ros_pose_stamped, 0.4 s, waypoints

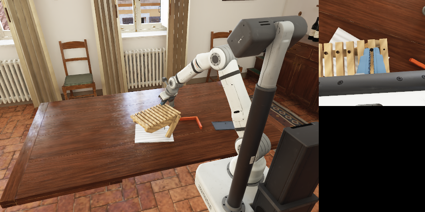R 658 223 186, 49 21 -85, 40 -92 1, 6. Base. Camera -505 575 874, 83 -23 -50, -27 -96 0
pose: {position: {x: 0.6582, y: 0.2234, z: 0.1864}, orientation: {x: -0.941, y: -0.196, z: -0.270, w: 0.053}}
gripper: {position: 0.0060}
base: {forward: 0.0000, left: 0.0000, turn_left: 0.000}

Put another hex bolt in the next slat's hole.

pose: {position: {x: 0.6584, y: 0.2235, z: 0.1847}, orientation: {x: -0.941, y: -0.196, z: -0.270, w: 0.053}}
gripper: {position: 0.0000}
base: {forward: 0.0000, left: 0.0001, turn_left: 0.000}
